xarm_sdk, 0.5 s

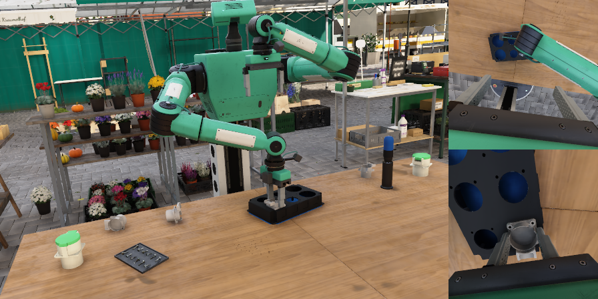R 562 -70 64, -1 -1 -100, 97 24 -1, 46. L 497 -64 443, 0 0 -100, 0 -100 0, 110. Base. Camera 1671 -598 600, -92 29 -27, 32 94 -7
right.set_servo_cartesian([562.2, -69.5, 64.4, -179.3, 0.2, 103.8])
right.set_gripper_position(354)
left.set_servo_cartesian([497.3, -64.3, 442.5, -179.8, 0.0, 0.0])
left.set_gripper_position(850)
base.move(0.0, 0.0, 0.0)

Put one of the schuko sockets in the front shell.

right.set_servo_cartesian([561.5, -69.9, 64.2, -179.3, 0.2, 103.8])
right.set_gripper_position(470)
left.set_servo_cartesian([497.1, -64.4, 442.6, -179.8, 0.0, 0.0])
